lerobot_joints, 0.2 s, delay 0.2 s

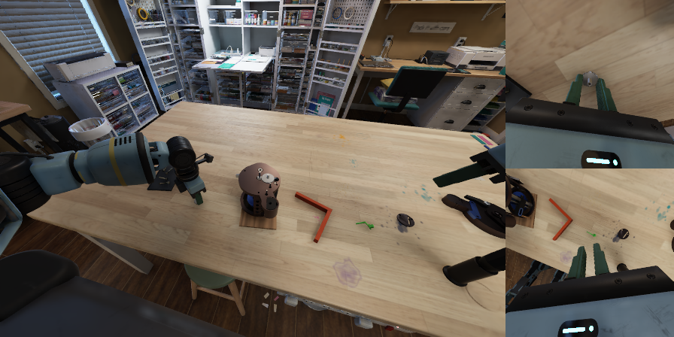R joints 131 64 -82 110 96 -84 12, 522 -296 271, 30 21 -93, 57 -82 0, 15. L joints 104 54 -89 100 79 -81 10, 509 306 19, -1 0 -100, -60 -80 0, 26. Torso joints 372. Base. Head 15 44. Camera 206 21 517, 70 18 -69, 25 -97 0
{"right_j1.pos": 130.5, "right_j2.pos": 64.3, "right_j3.pos": -81.9, "right_j4.pos": 110.1, "right_j5.pos": 96.2, "right_j6.pos": -83.6, "right_j7.pos": 12.2, "right_grip.pos": 14, "left_j1.pos": 104.5, "left_j2.pos": 54.0, "left_j3.pos": -89.5, "left_j4.pos": 99.8, "left_j5.pos": 79.1, "left_j6.pos": -80.6, "left_j7.pos": 9.9, "left_grip.pos": 23, "t1.pos": 371.5, "forward.pos": 0.0, "left.pos": 0.0, "turn_left.pos": 0.0, "pan.pos": 14.5, "tilt.pos": 43.9}

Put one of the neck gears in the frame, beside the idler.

{"right_j1.pos": 130.5, "right_j2.pos": 64.3, "right_j3.pos": -81.9, "right_j4.pos": 110.1, "right_j5.pos": 96.2, "right_j6.pos": -83.6, "right_j7.pos": 12.2, "right_grip.pos": 14, "left_j1.pos": 104.5, "left_j2.pos": 54.0, "left_j3.pos": -89.5, "left_j4.pos": 99.9, "left_j5.pos": 79.0, "left_j6.pos": -80.5, "left_j7.pos": 9.9, "left_grip.pos": 0, "t1.pos": 371.5, "forward.pos": 0.0, "left.pos": 0.2, "turn_left.pos": 0.0, "pan.pos": 14.5, "tilt.pos": 43.9}
